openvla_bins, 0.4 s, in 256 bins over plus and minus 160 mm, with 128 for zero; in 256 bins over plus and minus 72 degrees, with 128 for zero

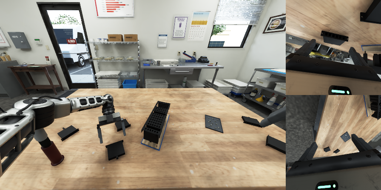R 348 103 206, 10 63 77, -61 -58 55, 110. L -156 223 504, 27 93 -26, 92 -17 34, 108. Base. Camera 480, 0 -89 -45

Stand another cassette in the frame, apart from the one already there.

128 128 128 128 128 128 255 128 139 135 128 128 128 255 128 128 128
